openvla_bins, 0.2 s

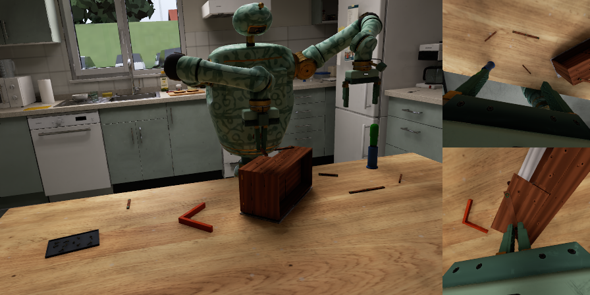R 129 -5 1092, 5 96 29, 99 -9 11, 8. L 526 -170 1264, 7 96 28, -98 12 -17, 110. Base. Camera 538, -7 -96 -28

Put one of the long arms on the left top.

136 142 132 128 122 125 1 128 128 128 128 128 128 255 128 128 128
